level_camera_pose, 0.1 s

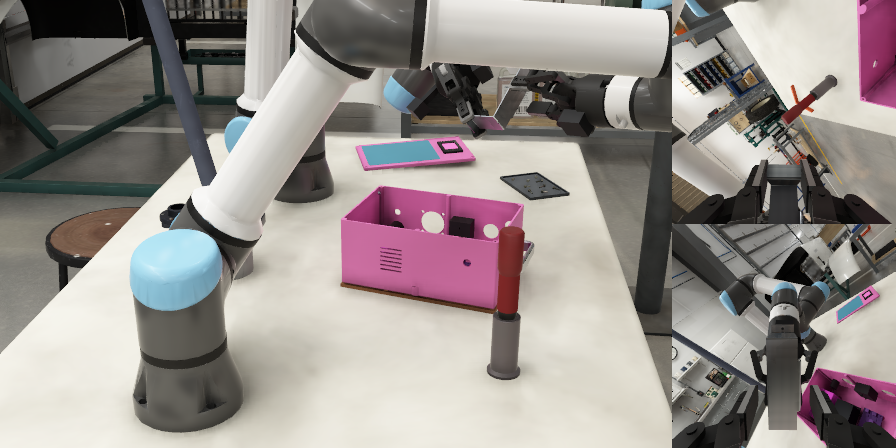R 289 334 1305, -63 14 76, 58 74 35, 52. L 205 378 1347, 8 36 -93, 58 74 34, 32. Camera 690, -1 38 93, 100 2 0
R572583576437514576558574535052 L551595587508536407558574534032

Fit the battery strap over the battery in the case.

R570584579437514576558574534052 L551594587508536407558574534019
